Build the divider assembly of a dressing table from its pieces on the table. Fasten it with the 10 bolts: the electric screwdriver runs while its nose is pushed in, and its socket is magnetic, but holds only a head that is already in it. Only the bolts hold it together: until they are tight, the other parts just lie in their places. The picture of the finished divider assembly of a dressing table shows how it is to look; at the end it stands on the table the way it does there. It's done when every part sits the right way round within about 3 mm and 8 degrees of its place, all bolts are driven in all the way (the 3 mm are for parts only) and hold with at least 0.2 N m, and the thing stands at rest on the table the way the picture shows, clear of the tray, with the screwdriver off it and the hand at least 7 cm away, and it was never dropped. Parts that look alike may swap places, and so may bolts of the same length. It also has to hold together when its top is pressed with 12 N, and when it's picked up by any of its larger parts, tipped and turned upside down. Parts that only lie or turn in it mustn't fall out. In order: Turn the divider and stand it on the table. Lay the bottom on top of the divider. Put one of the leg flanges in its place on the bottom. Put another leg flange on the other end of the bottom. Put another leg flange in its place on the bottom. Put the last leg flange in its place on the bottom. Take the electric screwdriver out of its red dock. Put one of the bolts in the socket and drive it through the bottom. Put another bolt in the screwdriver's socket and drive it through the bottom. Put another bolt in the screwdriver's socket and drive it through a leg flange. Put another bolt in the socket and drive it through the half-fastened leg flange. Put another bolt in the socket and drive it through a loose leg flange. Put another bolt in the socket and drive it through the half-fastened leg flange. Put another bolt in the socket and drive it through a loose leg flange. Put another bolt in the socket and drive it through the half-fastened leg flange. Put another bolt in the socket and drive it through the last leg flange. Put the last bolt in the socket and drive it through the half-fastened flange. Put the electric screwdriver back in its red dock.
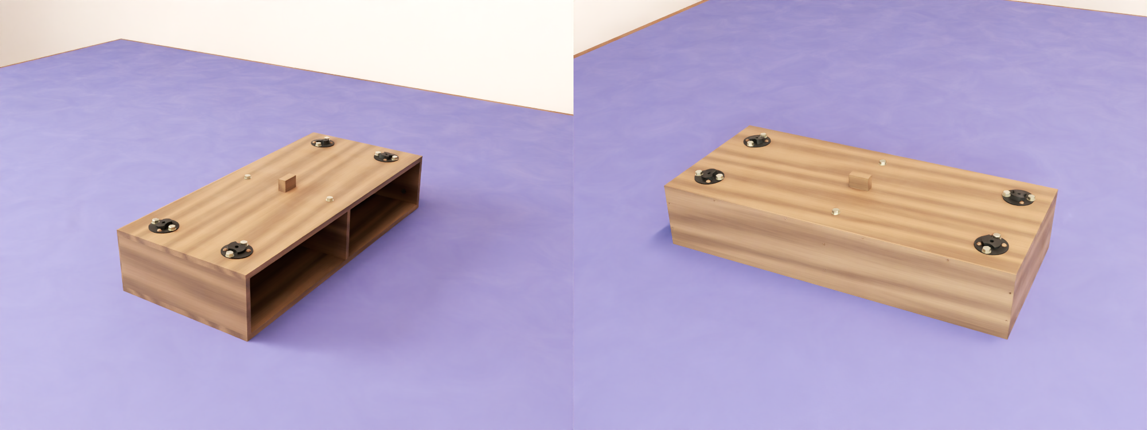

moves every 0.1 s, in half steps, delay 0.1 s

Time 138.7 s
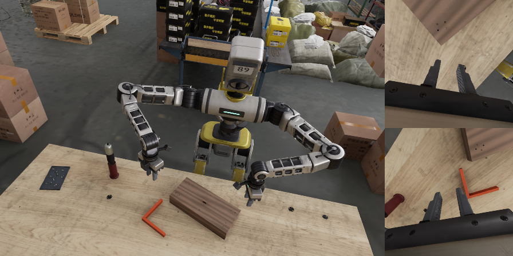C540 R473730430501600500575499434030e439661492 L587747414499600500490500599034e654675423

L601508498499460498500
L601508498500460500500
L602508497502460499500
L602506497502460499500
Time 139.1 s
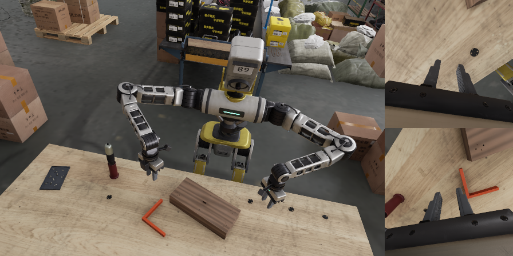C540 R473730430501600500575499434030e439661492 L609748414499600500460500592034e673676438

L602506497499460498500
L601506498499460498500
L602508497499460498500
L602508497500460500500
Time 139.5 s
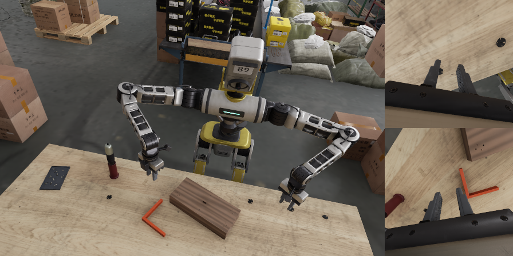C540 R473730430501600500575499434030e439661492 L632750414499600500435500576034e685676455

L602506497500460500500e526508569
L602504497500460500500
L602504497499460498500
L602506495499460498500e509504546
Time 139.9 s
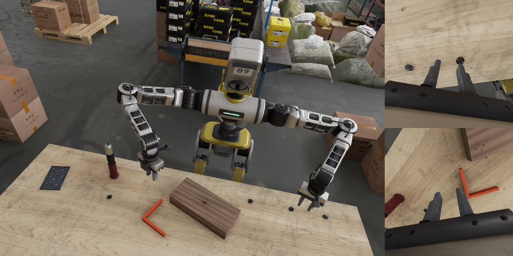C540 R473730430501600500575499434030e439663492 L654751413499600500415500552034e691677471

L602508495502458499500
L602508497502460499500
L590516499499464498500
L573528498499472498500
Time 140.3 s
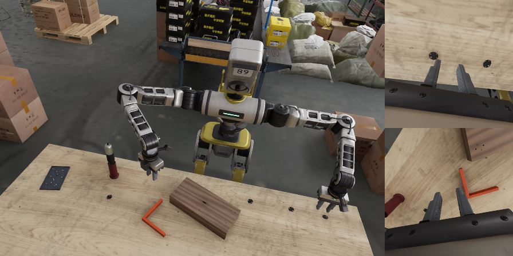C540 R473730430501600500575499434030e439663492 L676753413500600500403500524034e692677479

L546536499500482500500
L519536500
L503524501
hold
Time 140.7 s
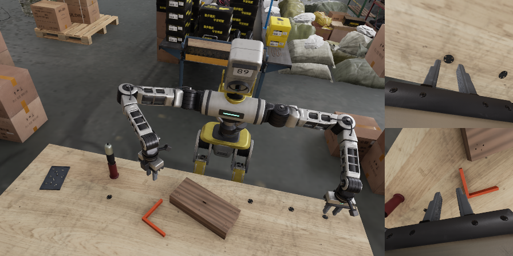C540 R473730430501600500575499434030e439663492 L684760413500600500401500513034e692677479

hold
L500500500
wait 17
L500504500
L500516500
